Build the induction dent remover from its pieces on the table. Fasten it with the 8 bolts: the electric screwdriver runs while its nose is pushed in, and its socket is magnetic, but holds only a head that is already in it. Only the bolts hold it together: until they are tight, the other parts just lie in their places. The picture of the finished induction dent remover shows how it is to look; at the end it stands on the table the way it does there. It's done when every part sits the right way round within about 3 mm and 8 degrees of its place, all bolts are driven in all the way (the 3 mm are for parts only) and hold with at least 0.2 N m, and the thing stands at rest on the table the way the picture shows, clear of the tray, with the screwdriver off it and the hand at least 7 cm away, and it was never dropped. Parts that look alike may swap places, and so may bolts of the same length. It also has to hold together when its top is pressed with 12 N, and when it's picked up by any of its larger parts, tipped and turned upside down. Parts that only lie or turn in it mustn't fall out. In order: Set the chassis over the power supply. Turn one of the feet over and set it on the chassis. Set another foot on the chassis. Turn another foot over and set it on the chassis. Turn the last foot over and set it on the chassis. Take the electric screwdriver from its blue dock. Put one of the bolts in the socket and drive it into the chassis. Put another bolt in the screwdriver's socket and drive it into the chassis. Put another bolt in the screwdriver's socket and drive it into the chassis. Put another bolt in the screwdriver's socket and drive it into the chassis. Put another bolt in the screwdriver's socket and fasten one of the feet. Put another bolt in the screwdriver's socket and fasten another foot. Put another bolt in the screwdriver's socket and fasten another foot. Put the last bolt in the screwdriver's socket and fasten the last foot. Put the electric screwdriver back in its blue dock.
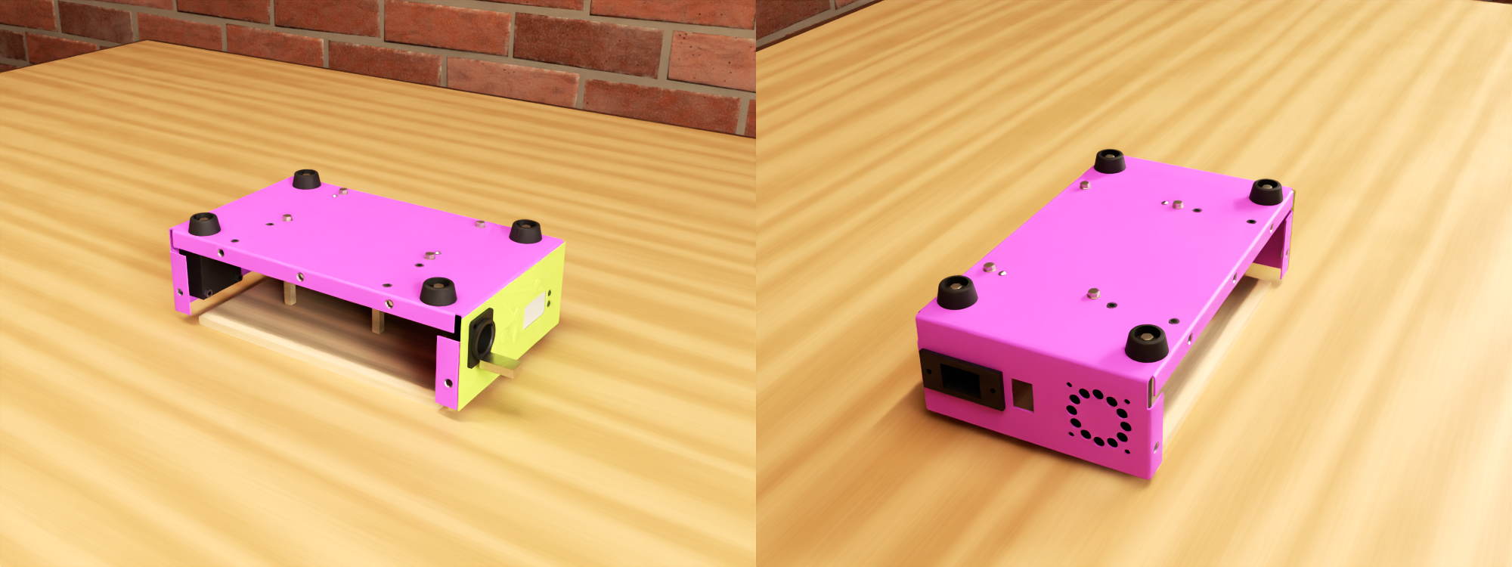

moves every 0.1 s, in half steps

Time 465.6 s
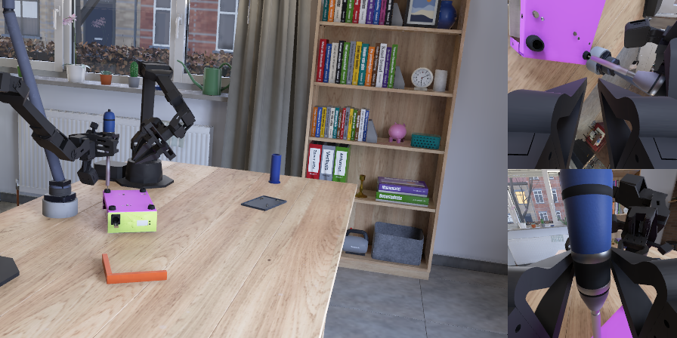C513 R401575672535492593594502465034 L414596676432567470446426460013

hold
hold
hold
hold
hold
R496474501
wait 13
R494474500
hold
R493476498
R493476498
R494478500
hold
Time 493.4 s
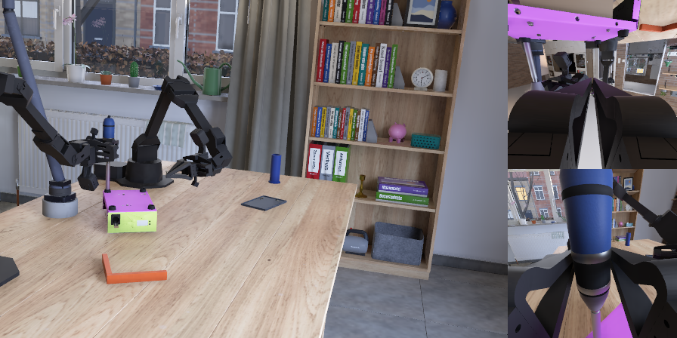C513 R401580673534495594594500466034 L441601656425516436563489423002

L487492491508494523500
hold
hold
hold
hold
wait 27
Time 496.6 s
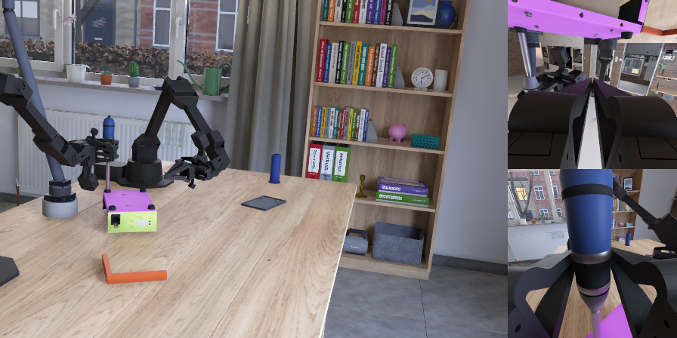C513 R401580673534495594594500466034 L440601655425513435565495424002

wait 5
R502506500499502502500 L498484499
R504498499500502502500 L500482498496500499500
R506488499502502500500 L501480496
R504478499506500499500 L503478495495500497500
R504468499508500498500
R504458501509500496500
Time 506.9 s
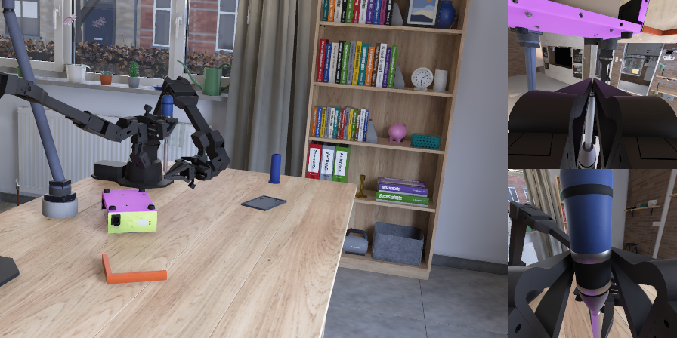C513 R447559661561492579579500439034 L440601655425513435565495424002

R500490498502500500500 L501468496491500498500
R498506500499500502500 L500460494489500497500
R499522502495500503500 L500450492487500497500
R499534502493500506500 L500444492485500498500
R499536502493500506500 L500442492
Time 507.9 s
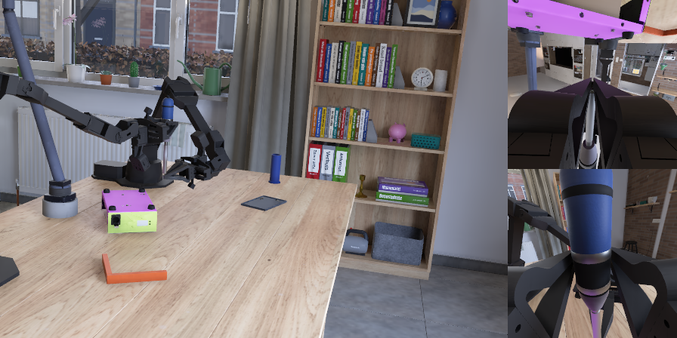C513 R447561661562494578579501438034 L439601655425513435565495424002

R498488499501500498500 L505458495489498497500
R497468497505500495500 L505470497493498498500
R497464497507500494500
L505470497
hold
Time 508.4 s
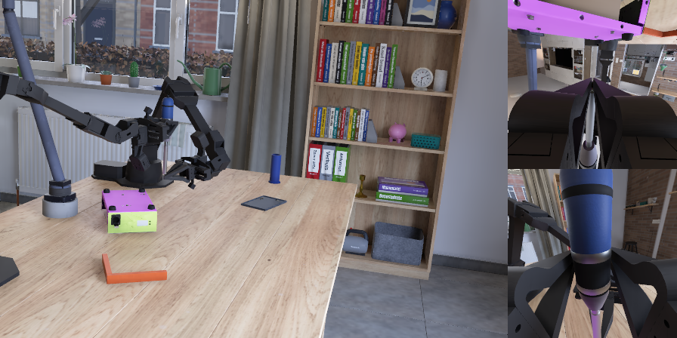C513 R447561661562493578579501438034 L440601655425514435565495424002

hold
hold
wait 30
L505468495491498498514
L505468495491498498511
hold
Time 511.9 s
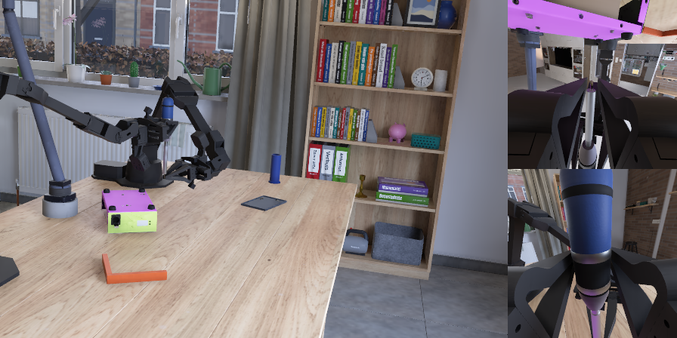C513 R447561661562493578579501438034 L440601655425513435565495424013

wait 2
L503472497
hold
R497464497 L503474497493500498500
R497460497507500494500 L504474499
L507472502495500495500
L512466507494502493500
L518456514498506490500
R496458499 L522442523501510487500
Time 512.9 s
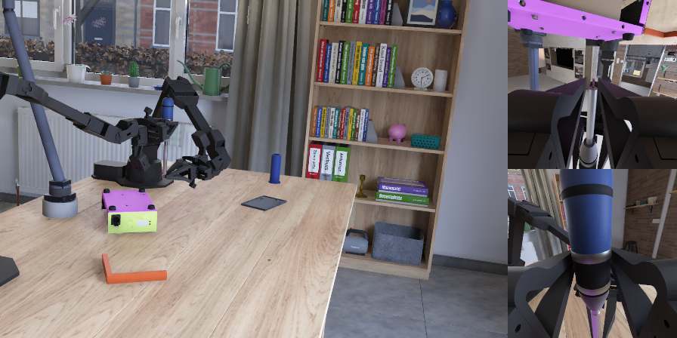C513 R447561661562493578579502438034 L440601656424515437563496423013

R489456507508498492500 L523426533508518484500
R482456517510496491500 L521416542517524477500
R469458532510492491500 L515412550530530470500
R452464549510488491500 L514414554540532463500
R436470565508484492500 L518422555550526459500
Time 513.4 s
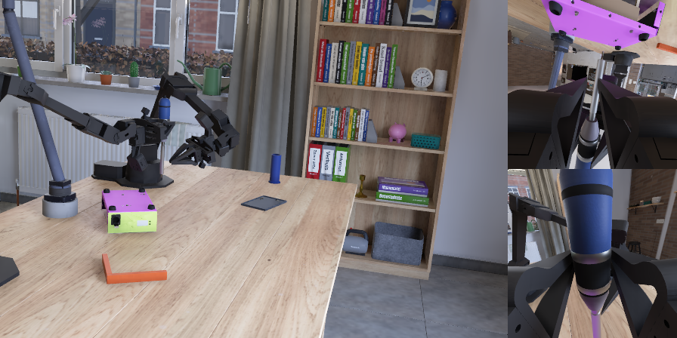C513 R443562665559493580581502441034 L443591665418537457549508413013

R424476577508482492500 L522432554553518456500
R418480578510482491500 L524444548549508457500
R419482574511482493500 L522452540540502461500
R431486561509484494500 L517460529528498470500
R443488545509488494500 L513464519517498477500
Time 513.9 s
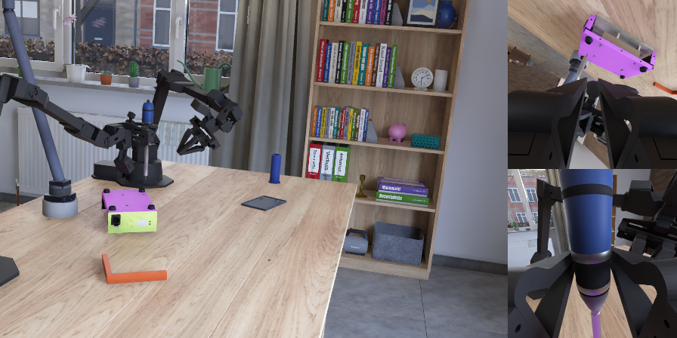C513 R428568679549493587587501451034 L448586674427564477549527418013

R462492528507492494500 L507468511
R479494514509496496500
R494496501 L498468500496500491500
R506496490
R508492490
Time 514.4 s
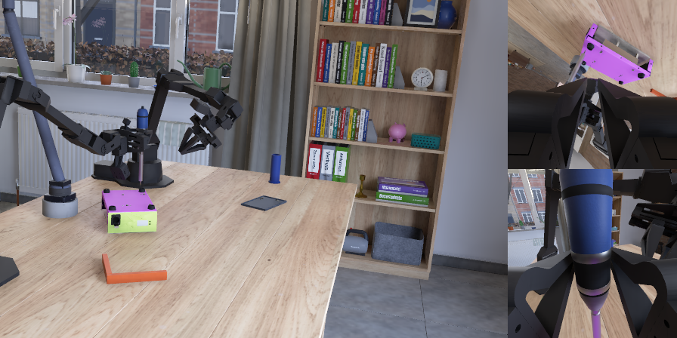C513 R425573681547492588588501453034 L449586675429567480551529419013

R511486487
R510482489
R506478492
hold
hold
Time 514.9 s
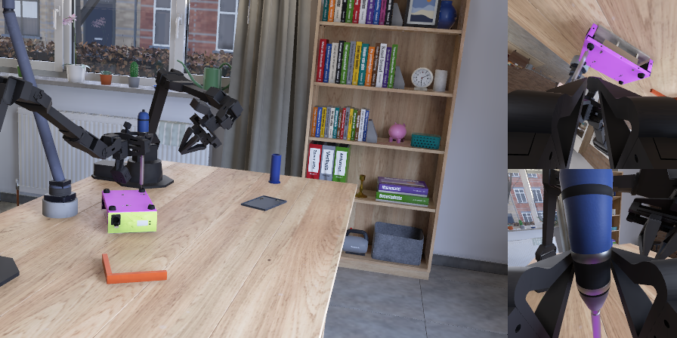C513 R425575680547492588588501453034 L449586675429568480551529419013

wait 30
R503470495
R505470495
R504472493
R504474493
hold
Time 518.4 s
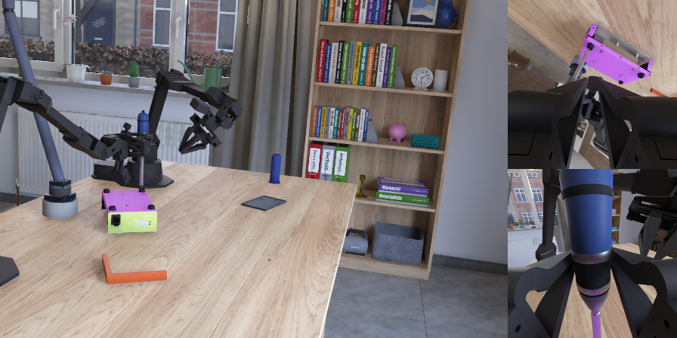C513 R425575680547492588588501453034 L449586675429568480551529419013

R505476495
hold
R508470498
R508464500509500496500
hold
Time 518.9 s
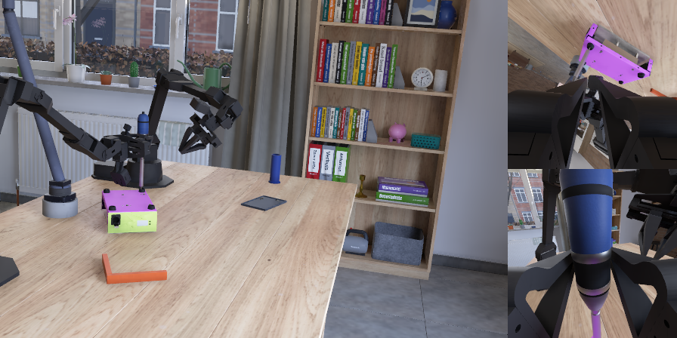C513 R425576680546492588589501454034 L449586675429568480551529419013

R509462502
R509460502509502496500
hold
R509460502
R508458500
R505452495
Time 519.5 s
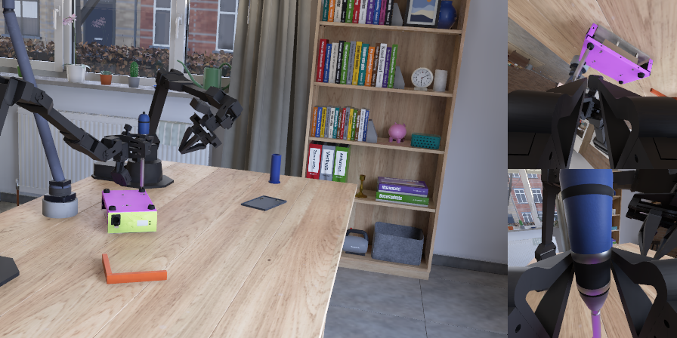C513 R426576680547492588588502453034 L449586675429568480551529419013

R501448489
R501446487
hold
R499446486
R501450489
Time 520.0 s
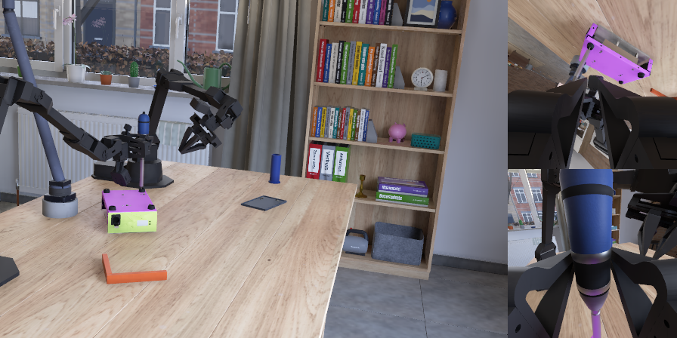C513 R426576679547492588588501453034 L449586675429568480551529419013

R505456495
R508462500
R509464502
R511464503
hold
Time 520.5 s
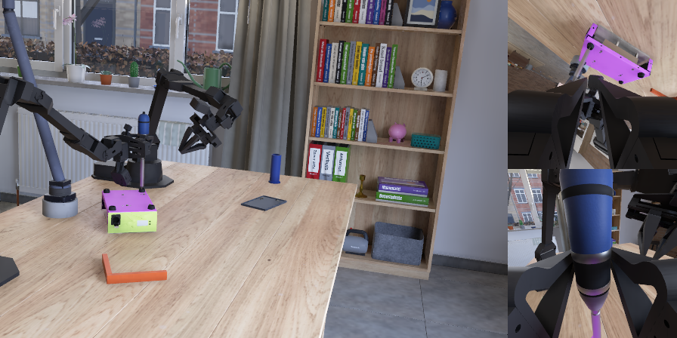C513 R426576680547492588588501453034 L449586675429568480551529419013

hold
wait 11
R509460502
R509462502509502496500
R509464502
hold
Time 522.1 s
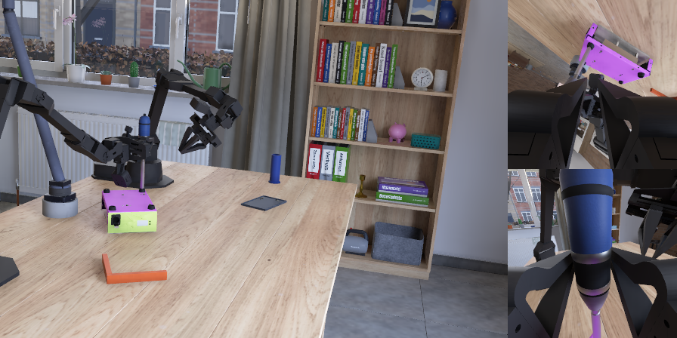C513 R426578680547493588588501453034 L449585675429568480551529419013

R506460500
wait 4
R504456499
R502450491
R499446488
hold
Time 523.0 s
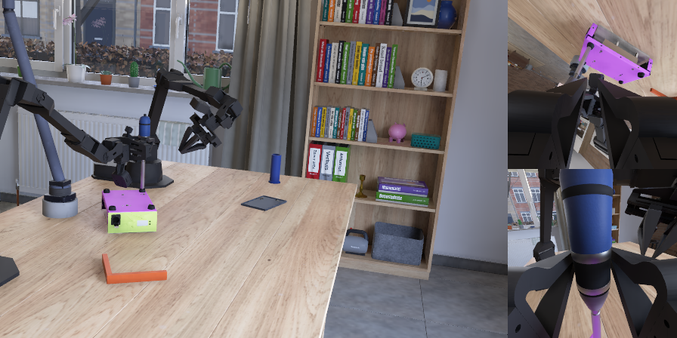C513 R427578680547493588588502453034 L449585675429568480551529419013

hold
R499446488
R502450491
R506456499
R507460502
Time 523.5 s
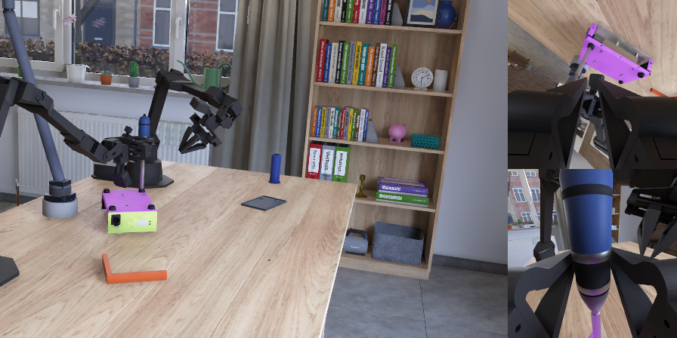C513 R426578679547493588588502453034 L449585675429568480551529419013

hold
R509460504
R509460504
R506456500
R503450495
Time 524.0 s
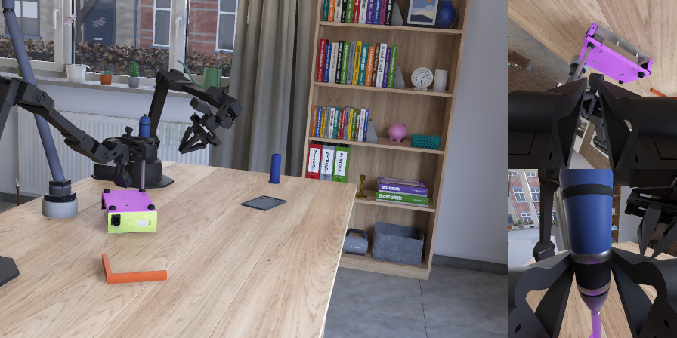C513 R427578680547493588588502453034 L449585675429568480551529419013

R500446492
hold
R500446490
R499446488
R502450491
R505458497
R506462500507500496500
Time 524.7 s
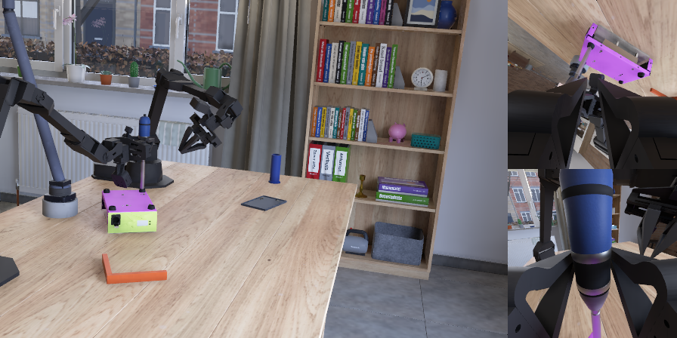C513 R427578680547493588588502453034 L449585675429568480551529419013

R509462502
hold
hold
R508462500509502496500
hold
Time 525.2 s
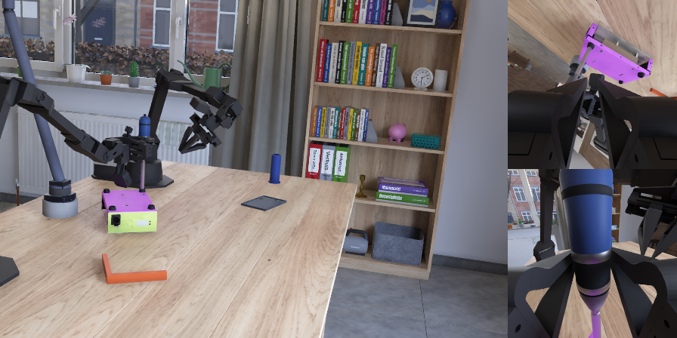C513 R427578680547493588588501453034 L449585675429568480551529419013

hold
hold
hold
hold
hold
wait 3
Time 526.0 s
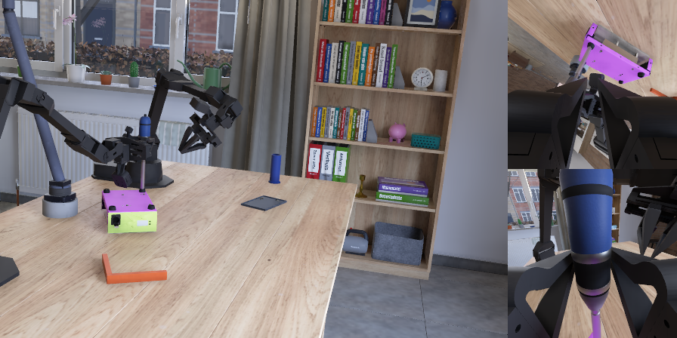C513 R427578680547493588588502453034 L449585675429568480551529419013

hold
hold
hold
hold
hold
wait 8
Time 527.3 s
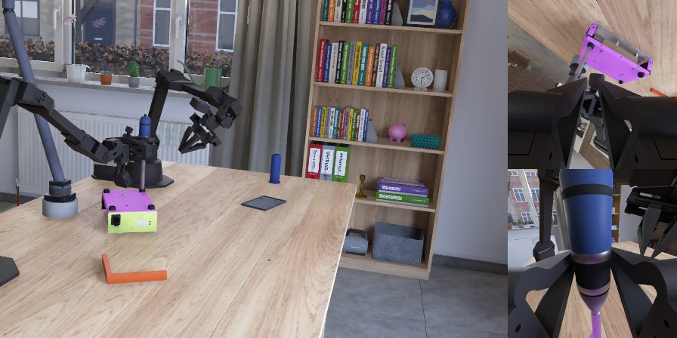C513 R427578680547493588588502453034 L449585675429568480551529419013

hold
hold
hold
hold
hold
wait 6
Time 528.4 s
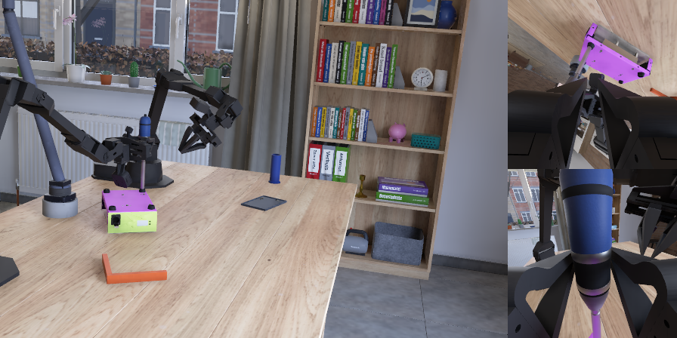C513 R427578680547493588588502453034 L449585675429568480551529419013

L501478498495502495503
L514488499492502492500
R506462500 L531498501488504486495
L552512503483506480500
R506464500 L576524508479510472500
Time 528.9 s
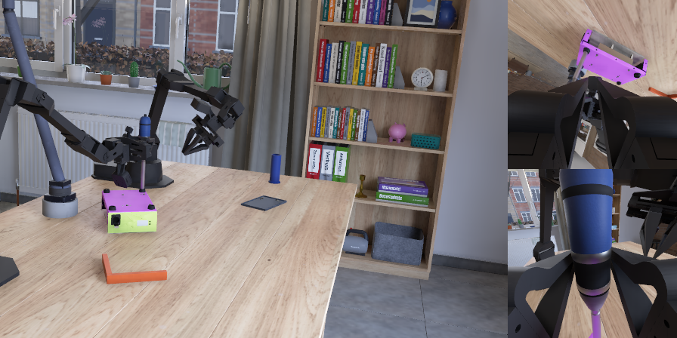C513 R427578680547493588588502453034 L453587675433571479549522416011

R506468500505500497500 L597536517475516465500
R506476500 L613544525473522457500
R506484500501502498500 L626548535474526453500
R506494500500502500500 L634548541477530450503
R506504499498502500500 L638548548479532450500
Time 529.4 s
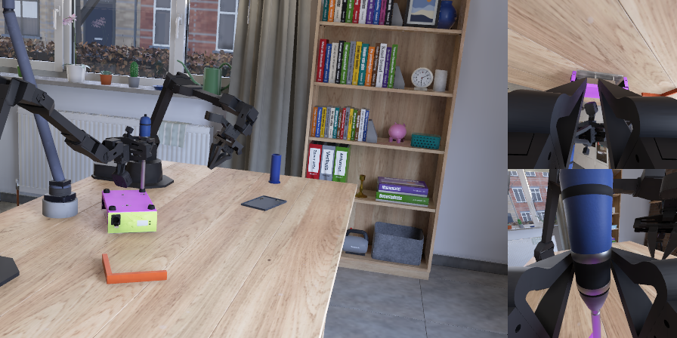C513 R427578680547493588588502453034 L474599682450583477535496406014

R504514499496500501500 L637544554483536449496
R504522501494500501500 L637540563485538450500
R504526499492500502500 L635536569489540449500
R504526499 L632532576494542450500
L629528581497544453500
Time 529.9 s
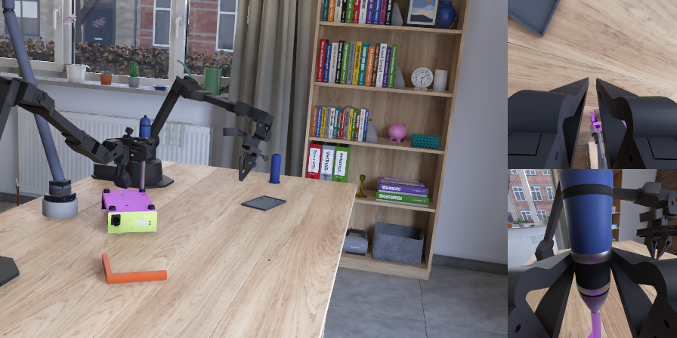C513 R427579680547494588588502453034 L498610695472594482503482402009

L627526586501546454500
L623524589504548458500
L620522594508548459500
L614520595511548460500
L605518591512546464500
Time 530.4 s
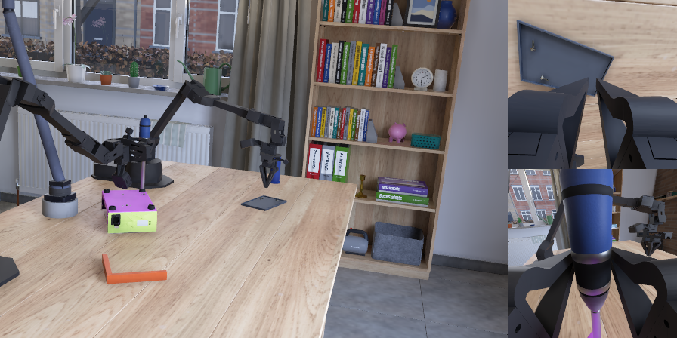C513 R427579680547494588588502453034 L520618713492599493465491407009

L593518584513542470500
L574522574511534479500
L554524561510526483500
L540522544505516488500
L526520529504510491500
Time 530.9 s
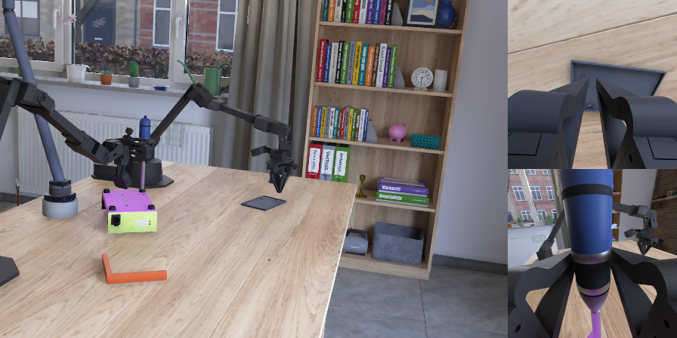C513 R427579680547494588588501453034 L531625726502600501446502416009

L515518519
L509514512
L508508508
L508502506
L505498505
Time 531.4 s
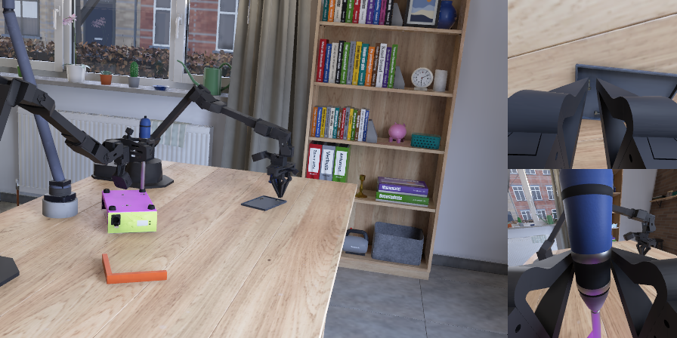C513 R427579680547494588588501453034 L532629728503600502445503417009

hold
hold
hold
hold
hold
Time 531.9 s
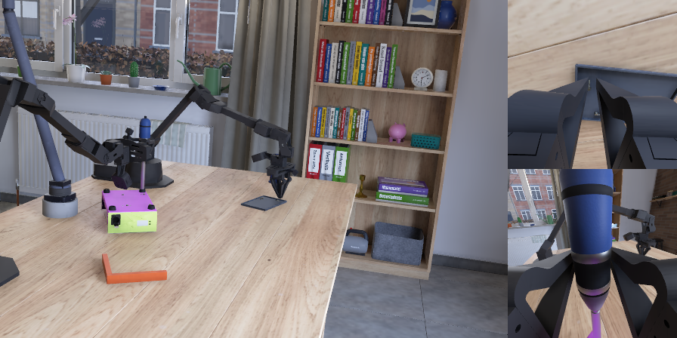C513 R427580680547494588588501453034 L532630728503600502445503417009

hold
hold
hold
hold
hold
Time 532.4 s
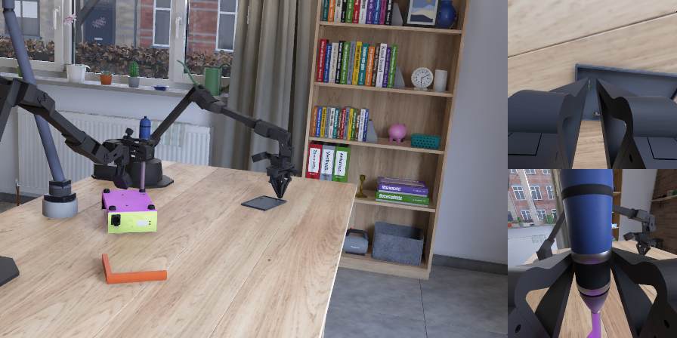C513 R427580680547494588588501453034 L532630728503600502445503417009

hold
hold
hold
hold
hold
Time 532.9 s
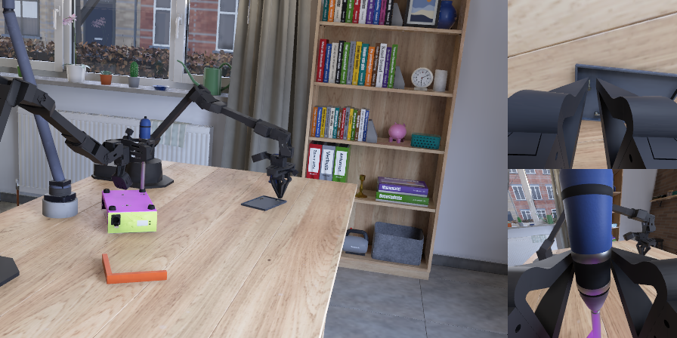C513 R427580680547495588588501453034 L532630728503600502445503417009

hold
hold
hold
hold
hold
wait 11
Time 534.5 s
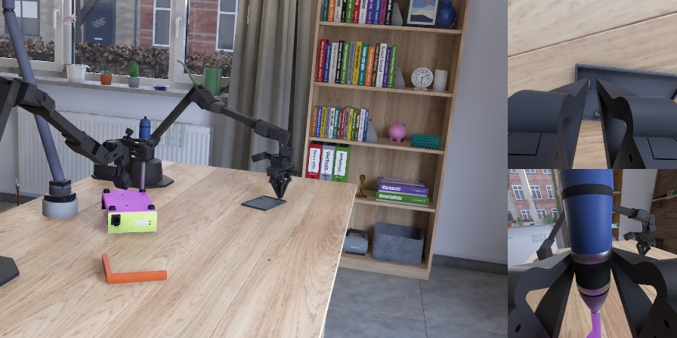C513 R427580680547495588588501453034 L532630728502600502445503417009

hold
hold
hold
hold
L507486502
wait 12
L507486502
L507490502
L507494504
L508498506
L506502509
L506502509
L506502507
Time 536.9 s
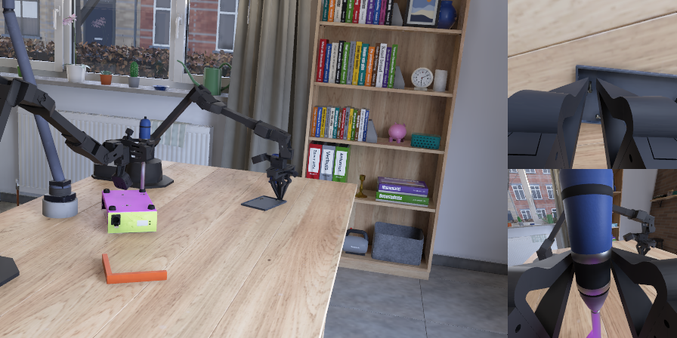C513 R427580680547495588588501453034 L532632729503600502445503417009

L505498505
L505498505
hold
hold
hold
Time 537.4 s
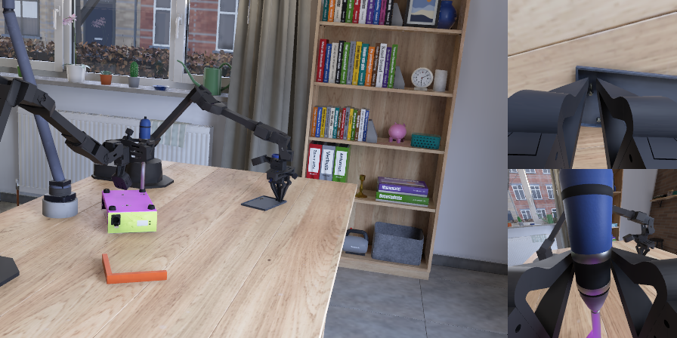C513 R427580680547495588588501453034 L532633729503600502445503417009

hold
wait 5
L505490505499500496491
hold
hold
hold
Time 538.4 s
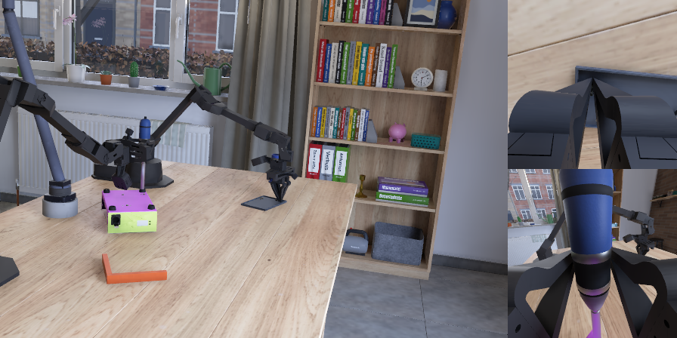C513 R427580680547495588588501453034 L532633729503600502445503417001

hold
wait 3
L507480502
L513460501498500492500
L518438498496500491500
L518424498
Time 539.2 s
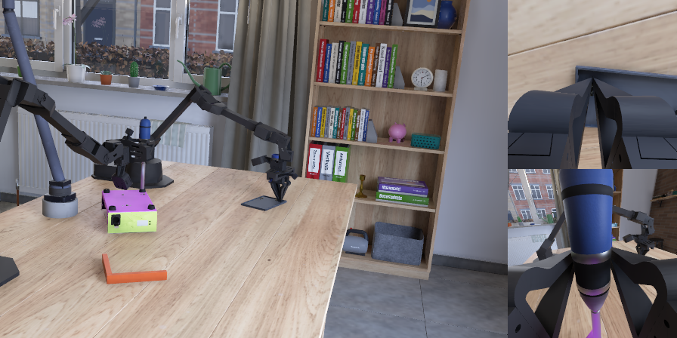C513 R427580680547495588588501453034 L532633729502600502445503417002

L518414498
L518416500
L516424500
hold
R505514497
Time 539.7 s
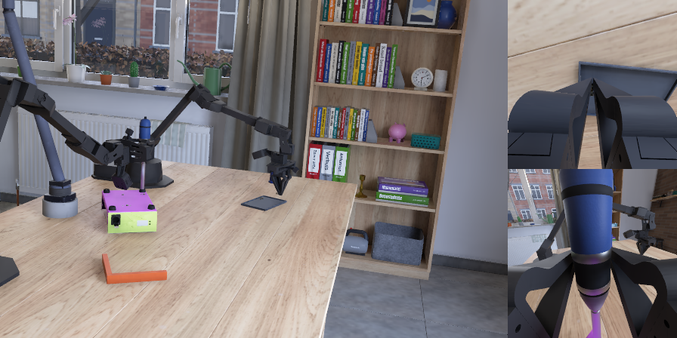C513 R427580680547495588588501453034 L532627729502600502445503417002

hold
hold
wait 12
L509452494496498491500
L498456482493496496500
L484456467490494500500
